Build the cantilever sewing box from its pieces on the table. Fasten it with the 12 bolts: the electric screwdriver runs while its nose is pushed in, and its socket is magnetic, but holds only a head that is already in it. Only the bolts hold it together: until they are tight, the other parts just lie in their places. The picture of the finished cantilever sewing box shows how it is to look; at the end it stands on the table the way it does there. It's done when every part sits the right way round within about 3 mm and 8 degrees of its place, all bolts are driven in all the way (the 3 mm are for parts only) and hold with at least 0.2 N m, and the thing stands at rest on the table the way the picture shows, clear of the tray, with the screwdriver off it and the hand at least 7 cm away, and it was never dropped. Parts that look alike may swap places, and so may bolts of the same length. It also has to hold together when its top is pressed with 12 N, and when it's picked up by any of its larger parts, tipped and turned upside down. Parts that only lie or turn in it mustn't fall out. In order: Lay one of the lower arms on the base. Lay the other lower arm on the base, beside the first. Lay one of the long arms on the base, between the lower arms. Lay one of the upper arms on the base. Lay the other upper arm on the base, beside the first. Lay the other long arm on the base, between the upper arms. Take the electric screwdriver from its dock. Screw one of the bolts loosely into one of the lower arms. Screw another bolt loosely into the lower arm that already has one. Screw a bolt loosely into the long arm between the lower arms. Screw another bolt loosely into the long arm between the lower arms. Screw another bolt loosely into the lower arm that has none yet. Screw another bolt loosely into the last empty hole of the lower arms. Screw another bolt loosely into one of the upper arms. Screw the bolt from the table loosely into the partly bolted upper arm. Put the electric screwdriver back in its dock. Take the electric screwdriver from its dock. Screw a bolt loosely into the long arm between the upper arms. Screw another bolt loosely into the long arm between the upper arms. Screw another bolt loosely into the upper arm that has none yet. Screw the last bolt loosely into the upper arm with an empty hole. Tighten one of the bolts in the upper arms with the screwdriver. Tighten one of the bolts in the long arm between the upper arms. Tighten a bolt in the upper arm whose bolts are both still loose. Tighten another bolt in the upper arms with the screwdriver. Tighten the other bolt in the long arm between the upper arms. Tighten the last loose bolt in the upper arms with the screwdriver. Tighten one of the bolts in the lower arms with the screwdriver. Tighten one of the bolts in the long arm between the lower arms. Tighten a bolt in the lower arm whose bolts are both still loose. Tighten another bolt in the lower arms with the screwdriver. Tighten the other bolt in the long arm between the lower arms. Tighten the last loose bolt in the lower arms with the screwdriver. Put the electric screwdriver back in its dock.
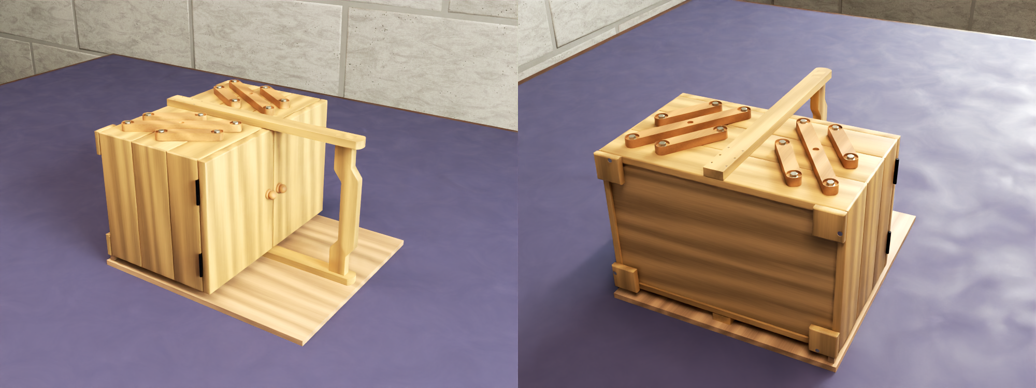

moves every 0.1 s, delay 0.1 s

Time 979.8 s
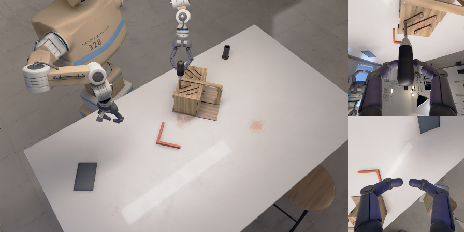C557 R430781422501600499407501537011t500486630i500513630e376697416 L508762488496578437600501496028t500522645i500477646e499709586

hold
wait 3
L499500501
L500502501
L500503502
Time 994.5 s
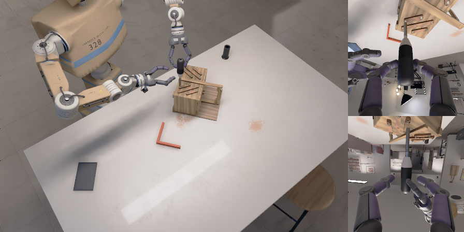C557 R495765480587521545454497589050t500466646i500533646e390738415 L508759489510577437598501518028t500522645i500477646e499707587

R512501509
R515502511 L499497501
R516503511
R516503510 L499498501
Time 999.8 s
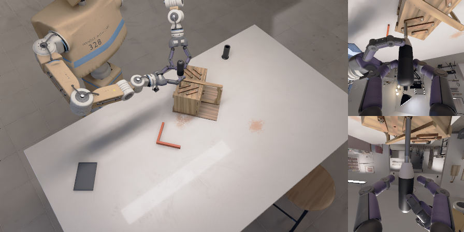C557 R508772486587519546454497589050t500466646i500533646e401745424 L508762488511577437598501519028t500522645i500477646e499709587

R499502501 L499504501
R499501500 L498505501
R499501500
hold
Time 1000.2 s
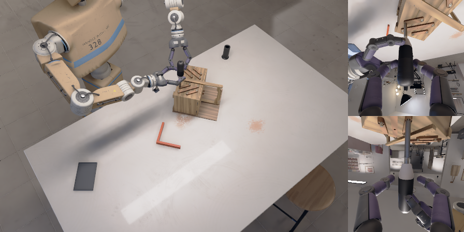C557 R508773486587519546454497589050t500466646i500533646e401746424 L508763488511577437598501519028t500522645i500477646e500710587

hold
Rt500504500i500495500
Rt500505500
hold
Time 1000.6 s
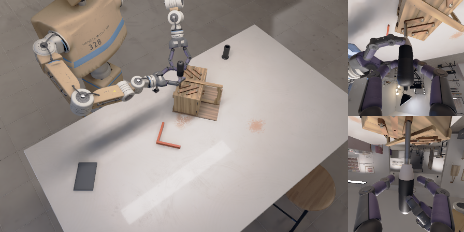C557 R508773486587519546454497589047t500468646i500531646e401746424 L508764488511577437598501519028t500522645i500477646e500710587

Rt500505500i500495500 L499502501
Rt500505500i500495500
Rt500505500i500495500
Rt500505500i500495500
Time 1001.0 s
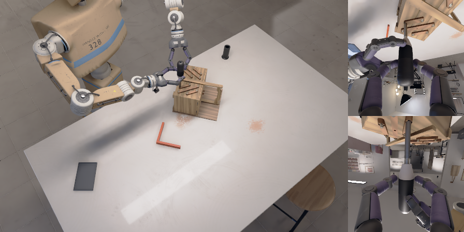C557 R508773486587519546454497589036t500473646i500526646e401746424 L508764488511577437598501519028t500522645i500477646e500710587

Rt500505500i500501500 L499503501
Rt500509497i500487496
Rt500519492i500471488
Rt500528487i500458478
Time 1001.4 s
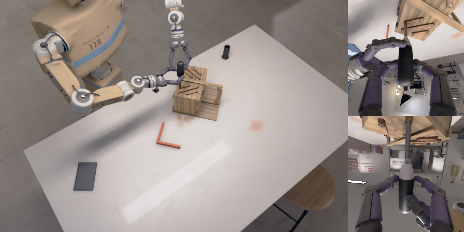C557 R508773486587519546454497589031t500477646i500525647e401746424 L508764488511577437598501519028t500522645i500477646e500710587

Rt500527487
Rt500528487i500459478
Ri500460479
hold
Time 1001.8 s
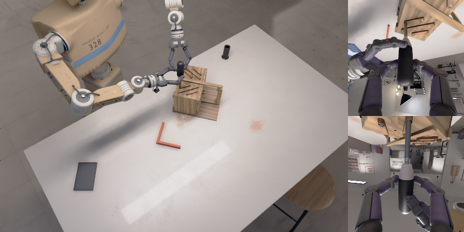C557 R508773486587519546454497589028t500478645i500523646e401746424 L508764488511577437598501519028t500522645i500477646e500710587

hold
hold
R497499500
hold
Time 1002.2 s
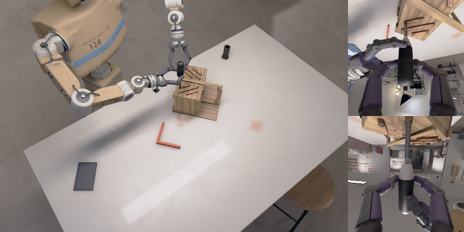C557 R508774486587519546454497589028t500478645i500523646e401746424 L508764488511577437598501519028t500522645i500477646e500710587

hold
hold
L500503501
hold
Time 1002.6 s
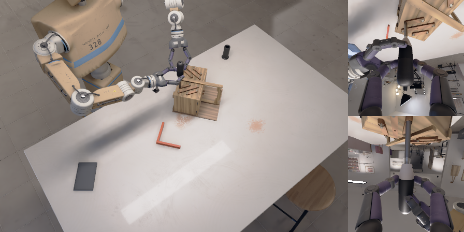C557 R508774486587519546454497589028t500478645i500523646e401746424 L508764488511577437598501519028t500521645i500477646e500710587

hold
hold
R498499500
hold
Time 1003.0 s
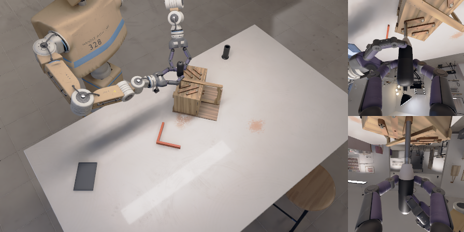C557 R508774486587519546454497589028t500478645i500523646e401746424 L508764488511577437598501518028t500521645i500477646e500710587

hold
hold
hold
hold
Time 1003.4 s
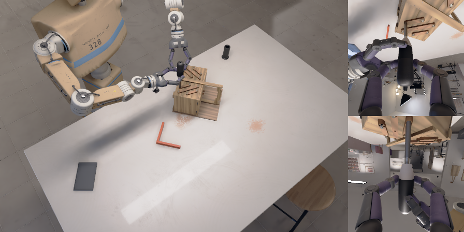C557 R508774486587519546454497589028t500478645i500523646e401746424 L508764488511577437598501519028t500521645i500477646e500710587

R497499501
hold
L500503501
hold
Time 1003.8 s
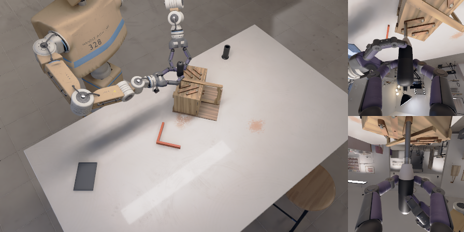C557 R508774486587519546454497589028t500478645i500523646e401746424 L508764488511577437598501518028t500521645i500477646e500710587

hold
hold
R498499500 Li500541478
hold
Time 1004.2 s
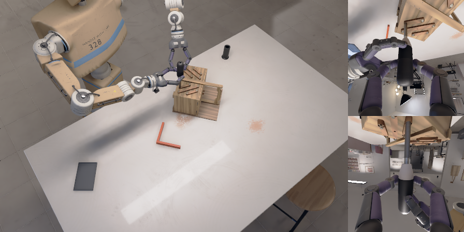C557 R508774487587519546454497589028t500478646i500522646e401746424 L508764488511577437598502519028t500521645i500476646e500710587

hold
hold
hold
hold
L499503502
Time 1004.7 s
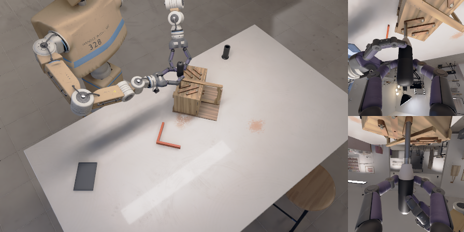C557 R508774486587519546454497589028t500478646i500522646e401746424 L508764488511577437598502519028t500521645i500477646e500710587

R498499500
hold
L500503501
hold
R498499500
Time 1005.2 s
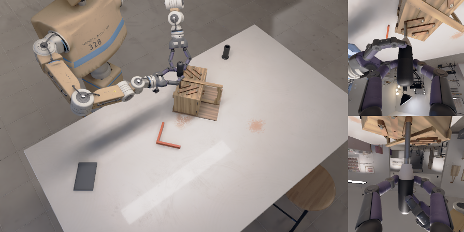C557 R508774486587519546454497589028t500478646i500522646e401746424 L508764488511576436598502519028t500521645i500476646e500710587

hold
R498499500
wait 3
Rt500523490i500467485
R498498500t500509497i500487496 L500501502
R498497500t500499500i500501500 L499500502
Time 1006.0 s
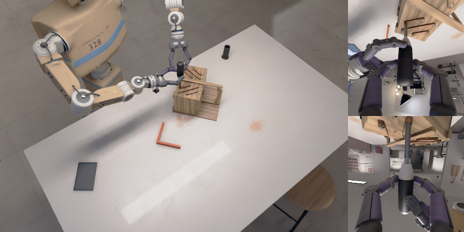C557 R508774486587519546454497589029t500477646i500523646e401746424 L508764488511577437598502519028t500521645i500477646e500710587

R498495500t500497500i500503500 L499499501
R498494500t500495500i500504500 L499498501
Rt500490500i500509500 L499498501i500542477
L499499501500500499500
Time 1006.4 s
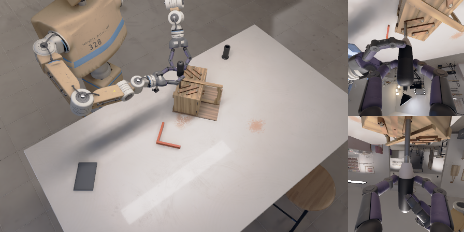C557 R507773486587519546454497589039t500471646i500528646e401745424 L508764488511577437598502519028t500521645i500477646e500710587

Rt500495500i500506500
Ri500502500
hold
hold
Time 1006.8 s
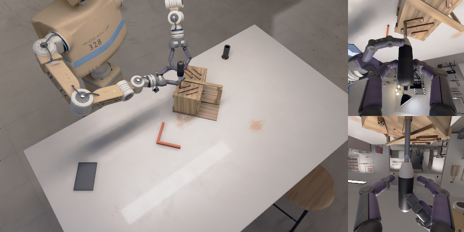C557 R507773486587519546454497589050t500466646i500533646e401745424 L508764488511577437598501519028t500522645i500477646e500710587

hold
hold
hold
hold
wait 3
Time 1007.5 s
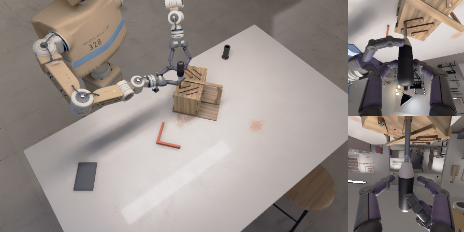C557 R507773486587519546454497589050t500466646i500533646e401746424 L508764489511577437598501519028t500522645i500477646e500710587

hold
hold
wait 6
R499496500 L499497501
R499490500 L499491501
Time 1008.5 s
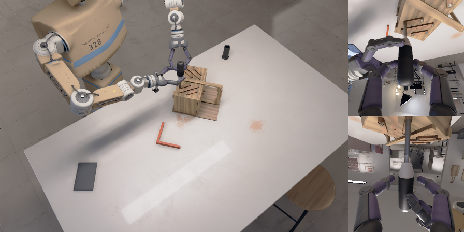C557 R507773486587519546454497589050t500466646i500533646e401745424 L508764489511577437598501519028t500522645i500477646e500710587

R497486496 L497486496
R494485487 L494482486
R493489482 L492487481
R495497484 L493495483
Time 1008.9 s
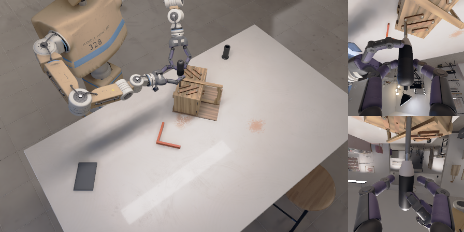C557 R506767482587519546454497589050t500466646i500533646e398742421 L507759485511577437598501519028t500522645i500477646e498707582

R498503490 L496501490
R499504497 L499502498
R499503501 L499501501
R499501501 L499500502
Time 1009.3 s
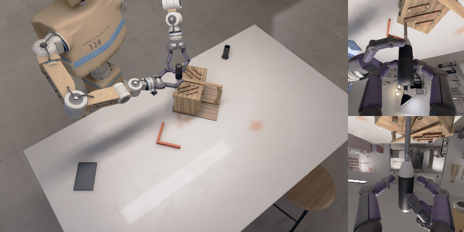C557 R506769479587519546454496589050t500466646i500533646e397742420 L506760481511577437598501519028t500522645i500477646e497707579

R499501501 L499500502
L499500501
hold
R499499501
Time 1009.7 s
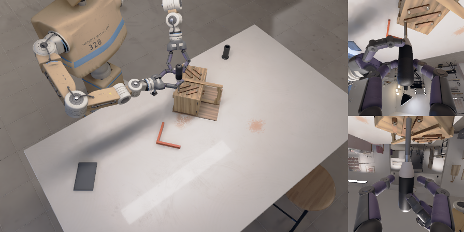C557 R506770479587519546454497589050t500466646i500533646e397743420 L506761481511577437598501518028t500522645i500477646e497708579

hold
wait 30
R499500500 L498500501
R499501500 L498501501
R499501500 L499501501
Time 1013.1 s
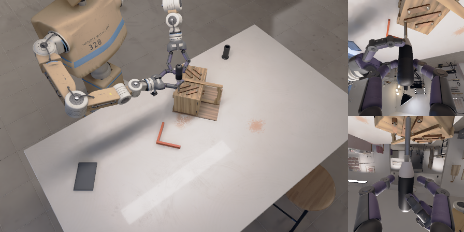C557 R506770479587519546454497589050t500466646i500533646e397743420 L506761481511577437598501519028t500522645i500477646e497708579

R498501501 L499501501
R498501501
R499501501 L499500502
R499501501 L499500502
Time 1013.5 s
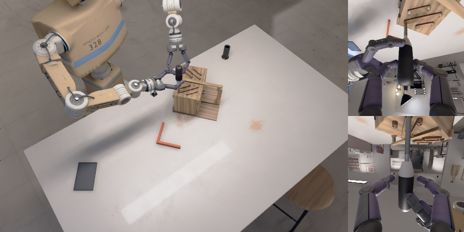C557 R506771479587519546454497589050t500466646i500533646e396744420 L506762481511577437598501519028t500522645i500477646e498709579

R499501501 L499500502
R499501501 L499501501
R500502501 L500502501
R500502501 L500504501
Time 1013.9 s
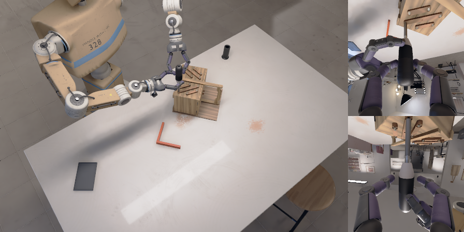C557 R506772479587519546454497589050t500466646i500533646e397745421 L506763481511576437598501518028t500522645i500477646e498709579

R499501500e503498501 L499504502
hold
R499499501 L499503501
hold
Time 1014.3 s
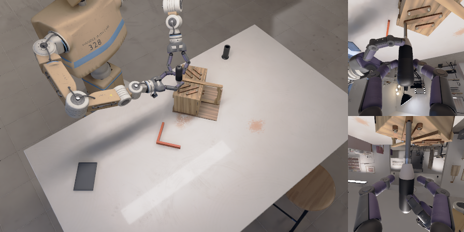C557 R506773479587519546454497589050t500466646i500533646e397744421 L506764481511576436598501519028t500522645i500477646e498710579

Rt500505500i500495500
L499502502
Rt500505500
Rt500505500i500495500
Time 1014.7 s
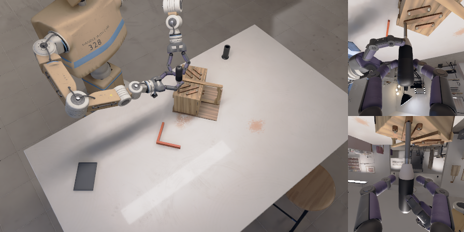C557 R506774479587519546454497589042t500470646i500529646e397745421 L506764481511576436598501519028t500522645i500477646e498710579

Rt500505500i500495500
Rt500505500
Rt500505500i500496500
Rt500502500i500501500
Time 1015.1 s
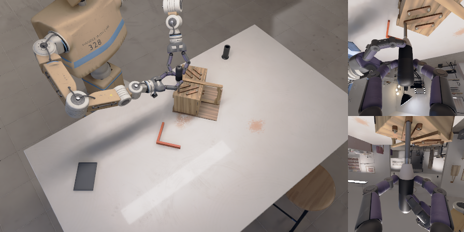C557 R506774479587519546454497589033t500476646i500526647e397745421 L507764481511576436598501519028t500522645i500477646e498710579

Rt500509497i500486496
Rt500519492i500470488 L499502501
Rt500528486i500458478
Rt500527487i500460479
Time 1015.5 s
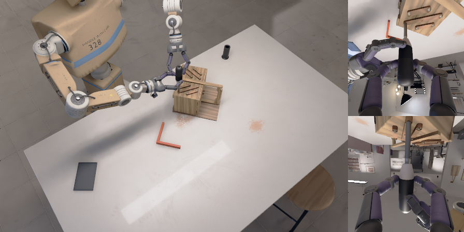C557 R506774479587519546454497589029t500478645i500524646e397745421 L506764481511576436598501518028t500522645i500477646e498710579

Rt500528487i500460479
R498498500
hold
hold
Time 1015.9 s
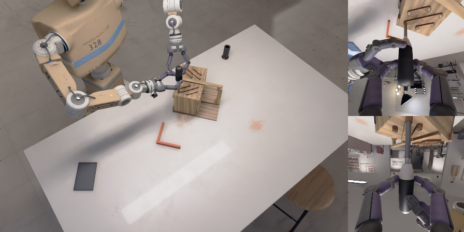C557 R506774479587519546454497589028t500478645i500523646e397745421 L506764481511576436598501518028t500522645i500477646e498710579

L499502501
L499503501
hold
Li500541478
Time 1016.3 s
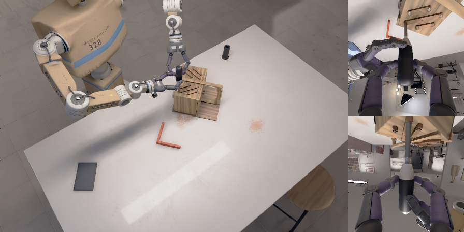C557 R506774479587519546454497589028t500478645i500523646e397745421 L506764481511576436598501518028t500522645i500477646e498710579

Rt500527488
R499498501
hold
hold
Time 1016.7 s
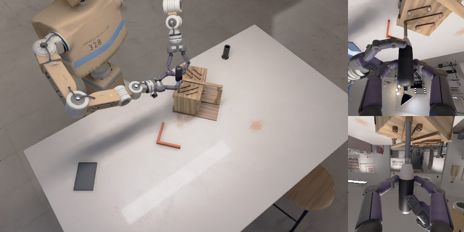C557 R506774479587519546454497589028t500478645i500523646e397745421 L506764481511576436598501518028t500522645i500477646e498710579

R498499501
hold
hold
hold
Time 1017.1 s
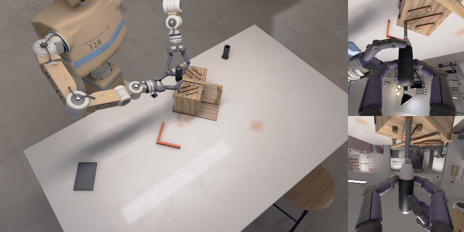C557 R506774479587519546454497589028t500478645i500523646e397745421 L506764481511576436598501518028t500522645i500477646e498710579

L499503501
hold
hold
hold
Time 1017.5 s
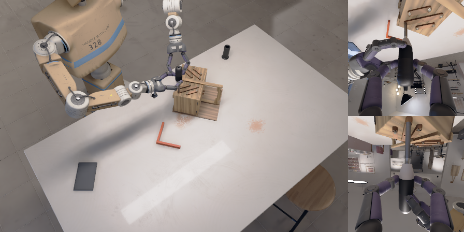C557 R506774479587519546454497589028t500478645i500523646e397745421 L506764481511576436598501518028t500522645i500477646e498710579

hold
hold
R499498500
Rt500528487 L499503502
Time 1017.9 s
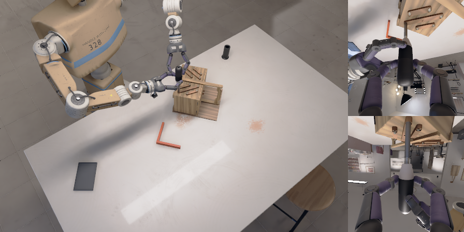C557 R506774479587519546454497589028t500478645i500523645e397745421 L506764481511576436598501519028t500521645i500477646e498710579

hold
R499499500
L500503501
Lt500474489
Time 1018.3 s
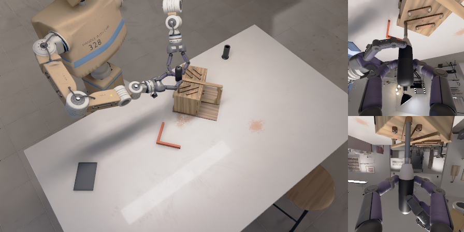C557 R506774479587519546454497589028t500478645i500523646e397745421 L506764481511576436598501519028t500521645i500477646e498710579

hold
hold
R498499500 Li500542477
hold
L500503502
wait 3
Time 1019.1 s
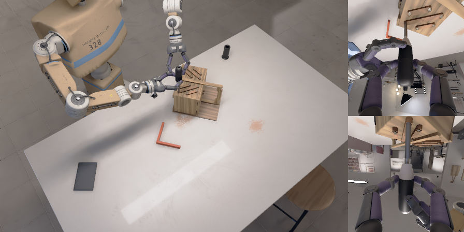C557 R506774479587519546454497589028t500478645i500523646e397745421 L506764481511576436598501518028t500521645i500477646e498710579

L499503502
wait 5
Rt500516494i500476491 L500502502
R499497500t500502500i500497500 L500500501
R499495500t500498500i500502500 L500499501
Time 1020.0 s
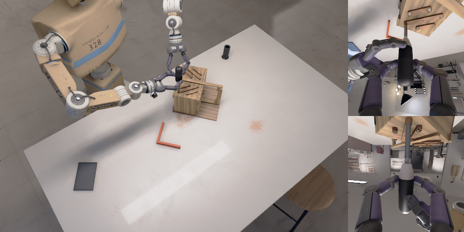C557 R506774479587519546454497589029t500478645i500523646e397745421 L506764481511576436598501518028t500522645i500477646e498710579

R498494500t500496500i500503500 L499498501
R499495501t500491500i500508500 L498498502
R499497501t500490500i500509500
Rt500493500i500506500 L499499501t500473488
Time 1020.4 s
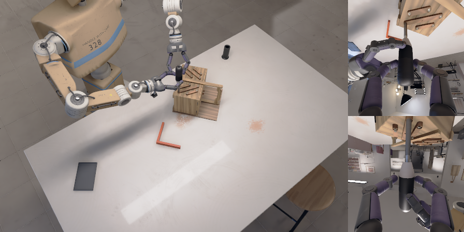C557 R506773478587519546454497589041t500471646i500529646e397744420 L506764481511577437598501519028t500522645i500477646e498710579

hold
hold
hold
hold
hold
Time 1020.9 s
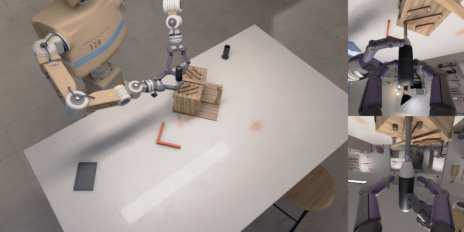C557 R506773478587519546454497589050t500466646i500533646e397744420 L506764481511577437598501519028t500522645i500477646e498710579

hold
hold
hold
hold
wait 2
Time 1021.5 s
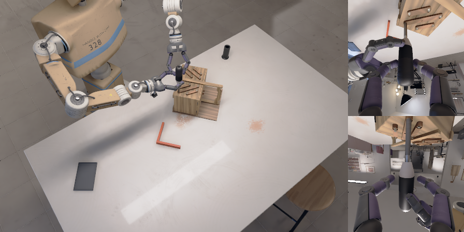C557 R506773478587519546454497589050t500466646i500533646e397744420 L506764481511577437598501519028t500522645i500477646e498710579

hold
hold
hold
hold
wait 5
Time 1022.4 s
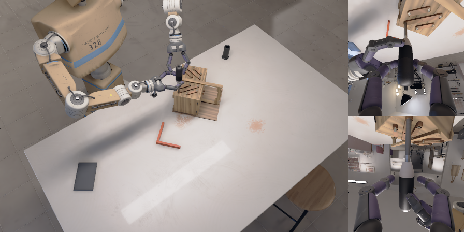C557 R506773478587519546454497589050t500466646i500533646e397744420 L506764481511577437598501519028t500522645i500477646e498710579

R499496501 L499496501
R499492501 L499492501
R503487499 L503487499
R510484498 L509482498
